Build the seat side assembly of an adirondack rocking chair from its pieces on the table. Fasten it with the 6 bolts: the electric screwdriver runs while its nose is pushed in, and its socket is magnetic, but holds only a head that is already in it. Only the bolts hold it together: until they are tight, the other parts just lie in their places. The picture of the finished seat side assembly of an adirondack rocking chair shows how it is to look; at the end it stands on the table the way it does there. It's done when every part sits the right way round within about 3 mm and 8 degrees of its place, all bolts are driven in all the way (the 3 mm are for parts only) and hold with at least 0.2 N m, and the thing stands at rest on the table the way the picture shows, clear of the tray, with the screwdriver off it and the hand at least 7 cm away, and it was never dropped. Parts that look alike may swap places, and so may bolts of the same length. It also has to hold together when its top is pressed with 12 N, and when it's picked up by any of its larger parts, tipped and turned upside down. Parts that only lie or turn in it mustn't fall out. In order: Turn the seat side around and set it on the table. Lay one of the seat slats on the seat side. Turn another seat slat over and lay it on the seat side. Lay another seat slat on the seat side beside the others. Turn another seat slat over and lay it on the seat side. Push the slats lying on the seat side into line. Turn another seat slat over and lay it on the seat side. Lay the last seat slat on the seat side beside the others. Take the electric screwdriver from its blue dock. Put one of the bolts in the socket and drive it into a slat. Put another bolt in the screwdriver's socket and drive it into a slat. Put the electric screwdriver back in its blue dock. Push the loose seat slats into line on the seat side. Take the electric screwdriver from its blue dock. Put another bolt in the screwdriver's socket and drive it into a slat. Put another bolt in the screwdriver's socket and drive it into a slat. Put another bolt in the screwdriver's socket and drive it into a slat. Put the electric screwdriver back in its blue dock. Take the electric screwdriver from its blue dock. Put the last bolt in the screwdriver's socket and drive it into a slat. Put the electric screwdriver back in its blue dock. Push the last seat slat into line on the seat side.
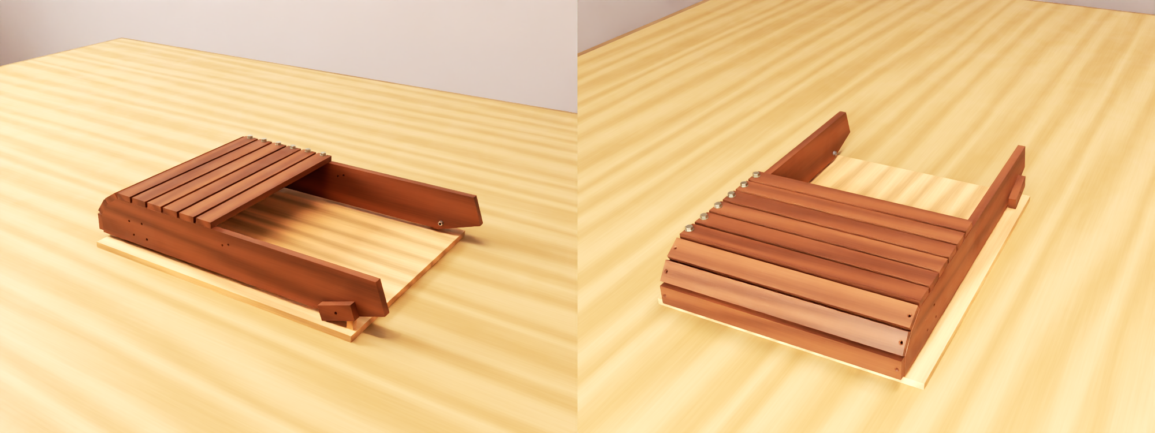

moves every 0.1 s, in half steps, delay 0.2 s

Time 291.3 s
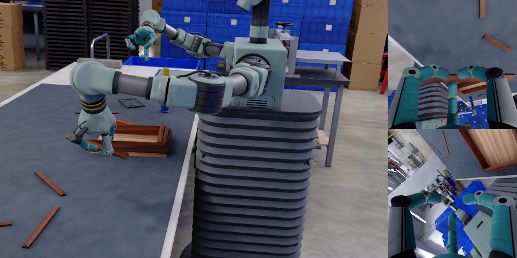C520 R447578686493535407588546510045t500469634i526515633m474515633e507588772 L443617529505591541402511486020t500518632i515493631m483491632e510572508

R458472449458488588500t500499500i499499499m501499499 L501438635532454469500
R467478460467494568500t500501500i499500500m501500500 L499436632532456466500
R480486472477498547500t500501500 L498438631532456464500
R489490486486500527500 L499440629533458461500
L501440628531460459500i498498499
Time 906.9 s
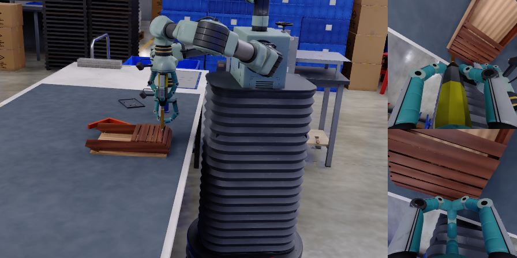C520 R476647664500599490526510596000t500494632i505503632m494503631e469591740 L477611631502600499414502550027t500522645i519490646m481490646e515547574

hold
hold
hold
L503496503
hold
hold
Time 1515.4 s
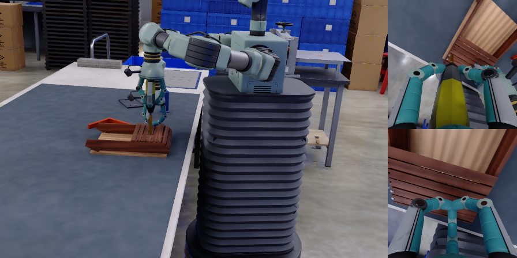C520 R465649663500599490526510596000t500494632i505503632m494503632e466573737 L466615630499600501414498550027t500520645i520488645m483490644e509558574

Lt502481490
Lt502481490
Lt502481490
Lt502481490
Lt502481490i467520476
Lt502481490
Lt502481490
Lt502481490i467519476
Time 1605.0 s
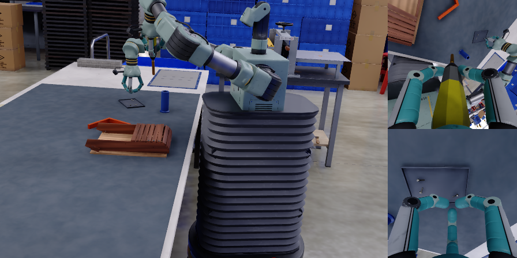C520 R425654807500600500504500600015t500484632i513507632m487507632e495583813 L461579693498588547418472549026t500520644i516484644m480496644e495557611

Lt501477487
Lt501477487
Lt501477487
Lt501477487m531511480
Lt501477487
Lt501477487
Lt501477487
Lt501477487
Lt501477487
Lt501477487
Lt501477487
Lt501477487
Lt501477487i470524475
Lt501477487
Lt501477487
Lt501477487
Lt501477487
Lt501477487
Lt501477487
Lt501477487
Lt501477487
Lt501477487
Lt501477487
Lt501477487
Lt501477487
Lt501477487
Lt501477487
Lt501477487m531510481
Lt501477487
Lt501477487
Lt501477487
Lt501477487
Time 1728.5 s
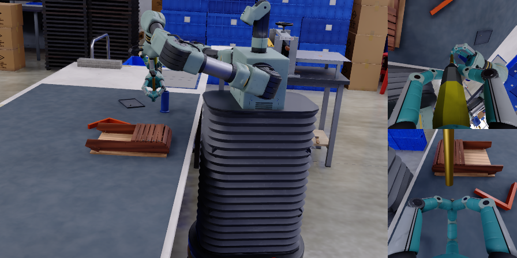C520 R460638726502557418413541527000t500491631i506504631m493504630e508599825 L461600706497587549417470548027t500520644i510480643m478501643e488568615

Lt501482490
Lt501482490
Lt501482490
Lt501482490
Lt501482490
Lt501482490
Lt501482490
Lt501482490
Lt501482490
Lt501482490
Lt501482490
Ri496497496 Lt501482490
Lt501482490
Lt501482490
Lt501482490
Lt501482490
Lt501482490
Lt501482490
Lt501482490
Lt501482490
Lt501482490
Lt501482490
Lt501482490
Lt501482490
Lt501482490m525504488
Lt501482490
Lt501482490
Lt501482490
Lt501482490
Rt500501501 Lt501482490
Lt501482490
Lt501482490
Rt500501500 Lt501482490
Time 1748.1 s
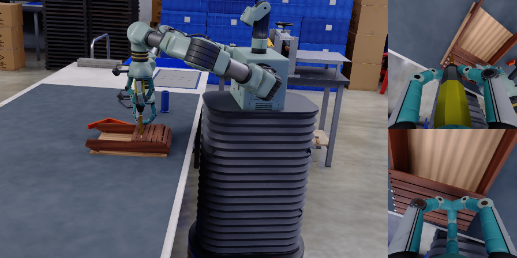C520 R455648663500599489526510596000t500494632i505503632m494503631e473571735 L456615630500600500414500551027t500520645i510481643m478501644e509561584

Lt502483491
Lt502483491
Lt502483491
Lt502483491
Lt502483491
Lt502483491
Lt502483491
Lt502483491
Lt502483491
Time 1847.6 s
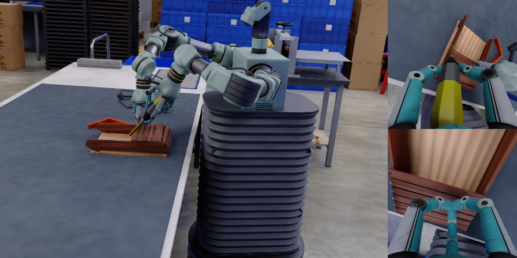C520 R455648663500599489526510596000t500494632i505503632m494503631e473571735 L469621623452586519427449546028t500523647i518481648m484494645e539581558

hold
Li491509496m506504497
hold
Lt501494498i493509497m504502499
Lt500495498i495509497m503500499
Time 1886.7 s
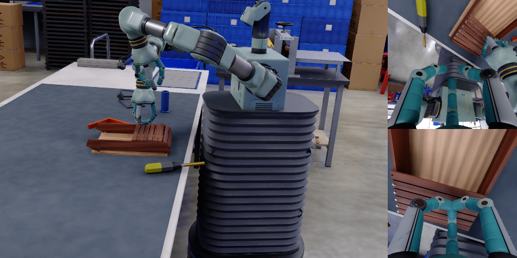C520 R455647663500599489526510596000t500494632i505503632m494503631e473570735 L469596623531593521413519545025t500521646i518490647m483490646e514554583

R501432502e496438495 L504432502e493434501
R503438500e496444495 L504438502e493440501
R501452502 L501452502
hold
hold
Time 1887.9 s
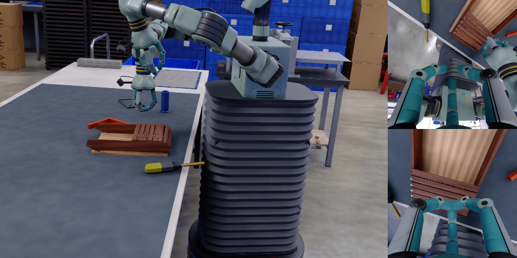C520 R455634663500599489526510596000t500494632i505503632m494503631e474557735 L469582623531593521413518545025t500521646i518490647m483490646e514542584

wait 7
Lt500501500i501500500m499500500
R503490503t500512491i484491485m516491486 L504502499497494500500t500510500i508495500m491495500
R504478505t500516486i479488478m521488479 L506510495493484498500t500513500i512493500m488493500
R503454507t500517486i479488477m522488478 L511526486486464499500
R505428509i479488477 L514544476477444498500t500506500
R506400513 L519562466471420495500
R507378518i478487477 L524576457465400495500m499500500
R510368528 L529584453462386495500
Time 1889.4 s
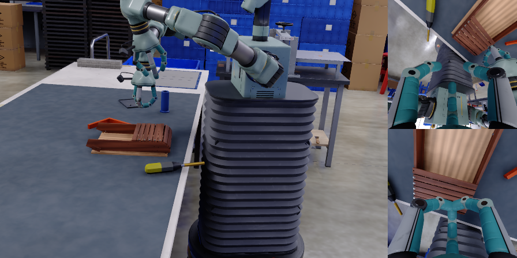C520 R455627664500599489526510596000t500495631i505503631m494503631e475552737 L470587621528594520406522526051t500534646i529483647m471483647e517546579

R511372540 L531590452462380497500
R518394563502500499500 L532590454463376499500
R521420586503500500500 L532590454466376499500
R525450611504500499500 L528590452468374502500
R528474629 L524590450473374504500
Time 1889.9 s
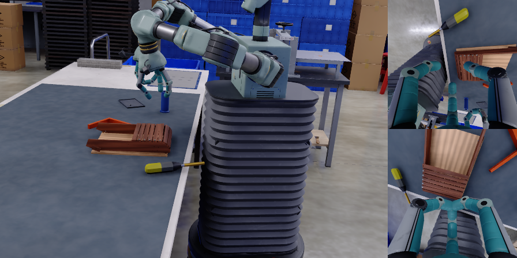C520 R457604671500599489526510596000t500495632i505503632m494503631e481538745 L475605611518598513417522448052t500534646i530483647m471483647e525558567

R532490641504500499500 L522590448474372506500
R534494647504500499500 L522590448478372508500
R536494646506500501500 L522586451482378509500
R537492645507500499500 L523576456485390510500
R538494642 L519560464489410509500
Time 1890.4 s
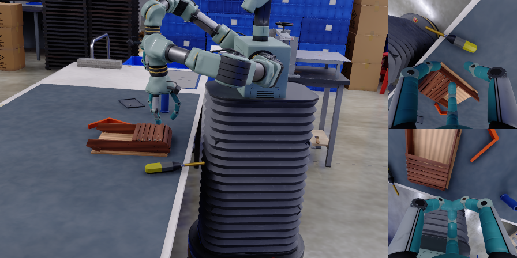C520 R462600696499600492526508596000t500495632i505503632m494503631e486534770 L479623600508600505486506401052t500534646i530483647m471483647e535571559

R536494640506500498500e555500612 L515544475492432506500
R536496643504500499500 L509526485494456505500
R535498644506500501500 L505512496
R534498647506500501500
R536498649507500499500
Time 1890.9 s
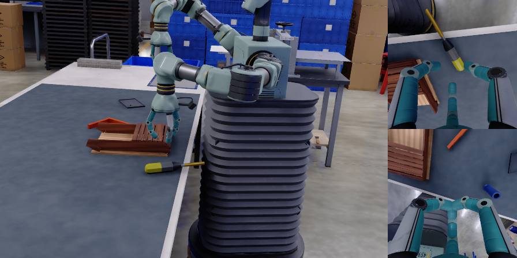C520 R468599724499600495526505596000t500495632i505503632m494503631e497535795 L482634594501600500538500408052t500534646i530483647m471483647e541577556

R535496642
R530496630
R524496606504500499500e563520565
R517496579
R512496550
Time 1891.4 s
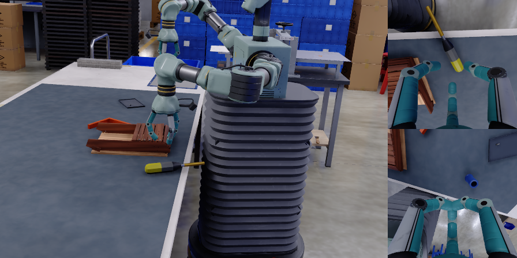C520 R474599752499600498526502596000t500495632i505503632m494503631e512540815 L482634594501600500540500408052t500534646i530483647m471483647e541578556

hold
hold
hold
hold
hold
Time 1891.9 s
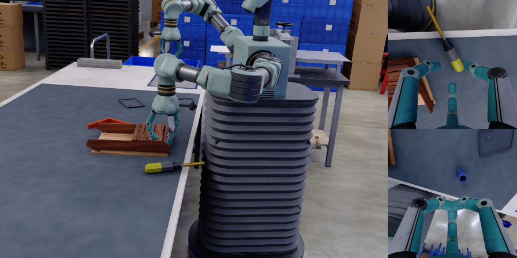C520 R476599760500600500526501596000t500495632i505503632m494503631e516541818 L482635594501600500540499408052t500534646i530483647m471483647e540577556

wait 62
L503502500
L501514502501504502500
L501530502501506502500
L501548502501510502500
L500562500500510500500
L498572501500510500500
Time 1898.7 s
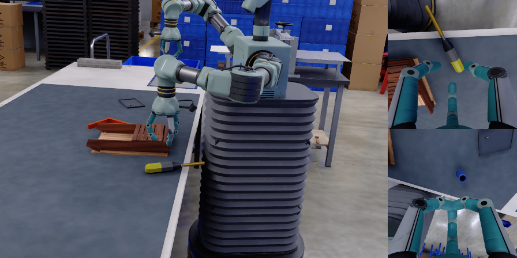C520 R476598760500600500526500596000t500495632i505503632m494503631e516541818 L481637594500600500538500408052t500534646i530483647m471483647e541579556

L498572501
L498566501500504500500
L501558502e493518503
Re497500497 L503548500
L503540500e494510502
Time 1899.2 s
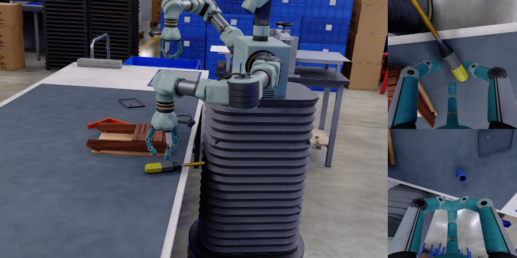C520 R476598760500600500526500596000t500495632i505503632m494503631e516541818 L481651594501600500534500406052t500534646i530483647m471483647e539584556

L502534499
L500526500
L503524500
L504526499
L504518499i499502500
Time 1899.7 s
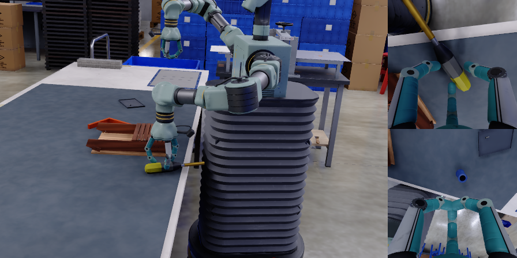C520 R476598760499600500526501596000t500495632i505503632m494503631e516541818 L481658594500600500533500406053t500534646i530482647m471482646e539586556

L503510497
hold
Li499503500m499502500
R503498500
Lt500495500i496504500m499501500
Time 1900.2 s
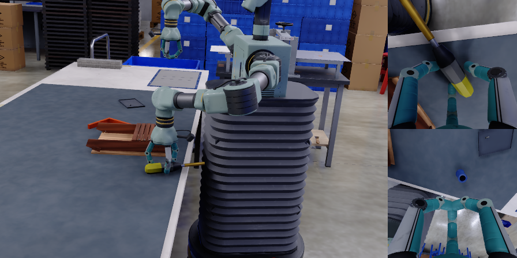C520 R476599760500600500526500596000t500495632i505503632m494503631e516541818 L481662594500600500533500406053t500534646i530482647m470482646e539587557

hold
Li496504500
Lt500495500i495505499
Lt500495500i495505499
Lt500500501i495505499
Lt500501500
Li495505499
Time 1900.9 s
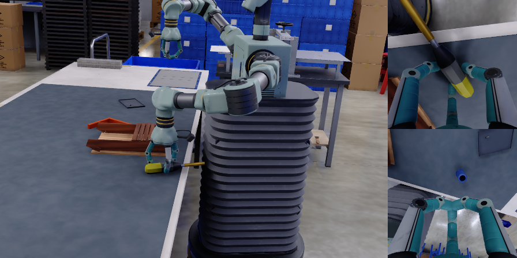C520 R476599760500600500526500596000t500495632i505503632m494503631e516541818 L481662594501600500533500406048t500528647i528482647m470482646e539587557

Li495505499
Li495505499
Li495505499
Li495505499
hold
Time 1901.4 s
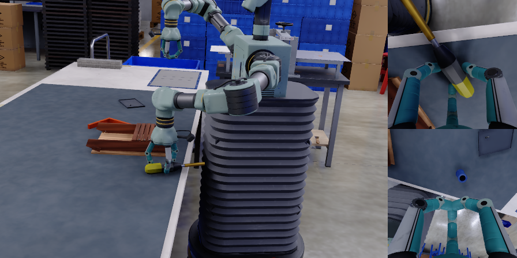C520 R476599760500600500526500596000t500495632i505503632m494503631e516541818 L481662594501600500533500406047t500530647i525483647m470482647e539587557

Li495506499
hold
Li495506499
Lt500497499i497505498m502501500
Lt500489496i487510494m512507496
Lt500482493i479515488m520512492
Lt500478491i475518485m523514489
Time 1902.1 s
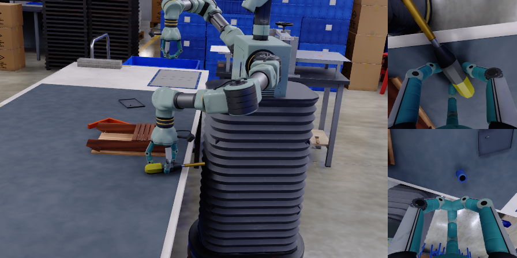C520 R476599760500600500526500596000t500495632i505503632m494503631e516541818 L481662594501600500533500406044t500529647i523484647m471483646e539587557

Li480518488m516513493
Li483516489m514512493
Li485516490m510511495
Li486517490
Li488517491
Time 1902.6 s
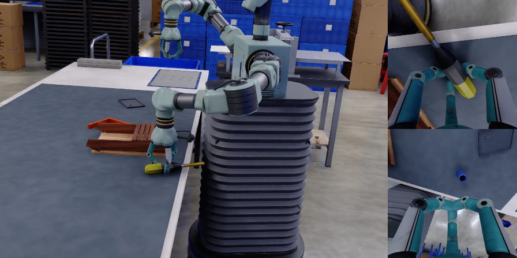C520 R476599760500600500526500596000t500495632i505503632m494503631e516541818 L481662594501600500533500406029t500529647i511485643m484486643e539588557

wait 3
Li489518491m509512494
hold
Lt500478491
Lm508512494
L503492500i490519491
L503486500
L503474500
L503462503
L504446505
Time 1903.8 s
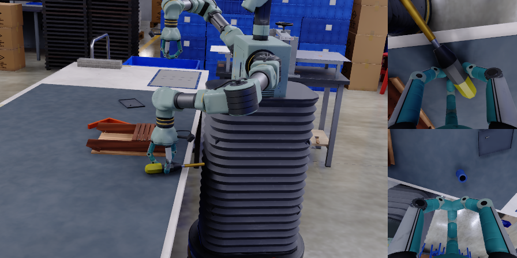C520 R476599760500600500526500596000t500495632i505503632m494503631e516541818 L481661594501600500533500406029t500530647i511486644m484487642e539587556

L502436506i490519491m507512495
L502430506
L501428504t500477490
L503428500i491519491
L502428499m507512495
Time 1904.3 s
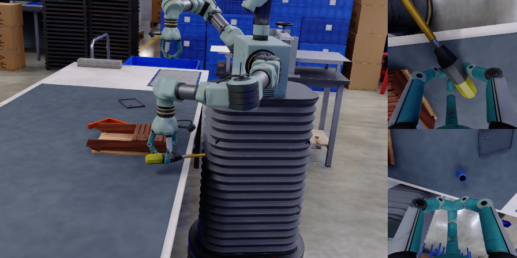C520 R476599760500600500526500596000t500495632i505503632m494503631e516541818 L481650595500600500533500406029t500530647i511487644m484487642e540583556

L502428499i491520491
L501430502
L501430502
L500432500i491519491m506512496
L500430500t500476490
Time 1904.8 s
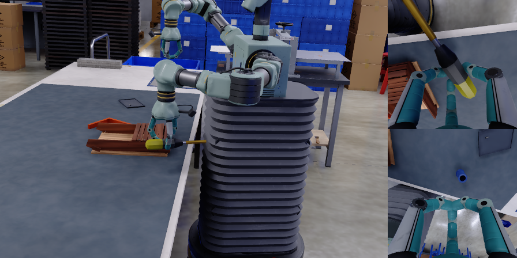C520 R476599760500600500526500596000t500495632i505503632m494503631e516541818 L481637594500600500533500406029t500530647i511487644m484487642e540578556

L502430499
L503428500i492520491
L502428499e497466505
L502428499m505512495
L502432499
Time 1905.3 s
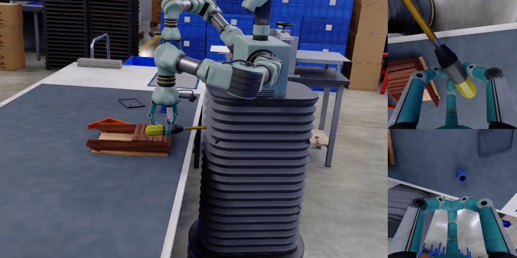C520 R476599760500600500526500596000t500495632i505503632m494503631e516541818 L481624594500600501533500406029t500530647i511487644m484487643e540573556

L501436502
L503446503
L503456503m504512496
L503468503i492520491
hold
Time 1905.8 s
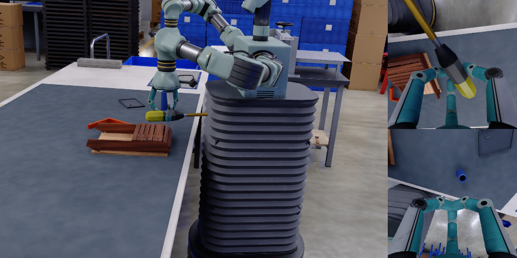C520 R476599760500600500526500596000t500495632i505503632m494503631e516541818 L481613594501600501533500406029t500531647i511488644m485488643e540568557

Li493520491
Lm503512496
hold
Lt500476490i486514490m510509494
hold
hold
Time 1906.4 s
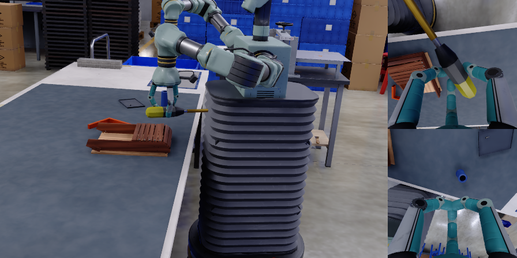C520 R476599760500600500526500596000t500495632i505503632m494503631e516541818 L481611594501600500533500406029t500531647i511488644m485488643e540567558

hold
Li489516490
Li489517490
hold
Li490517491
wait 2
Li490518491m508510495
L503494503500502500500
L501492504504504502500
L499490508508510504500i490518490
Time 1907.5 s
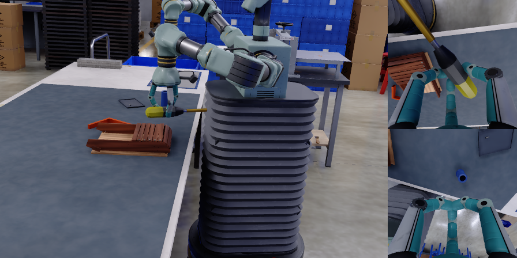C520 R476599760500600500526500596000t500495632i505503632m494503631e516541818 L481611594501600500533500406028t500530647i509486643m486487642e540567558

L499488514515518506500
L498486523522526508500i490519490
L495486529530534512500
L495484535537538517500i491519490
L496486537539542520500
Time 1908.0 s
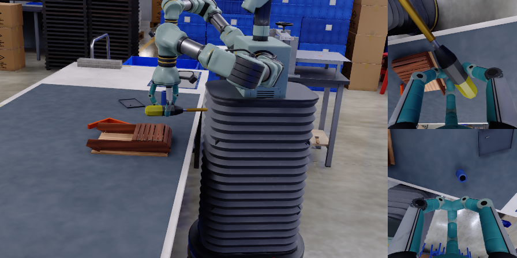C520 R476599760500600500526500596000t500495632i505503632m494503631e516541818 L480610597498600509523509403027t500530647i510487643m486487642e541568557

L495484538540544524500m507511495
L495484538540544527500m506511495
L495482538538542528500
L496484537538540531500
L496484537538540534500i491519491
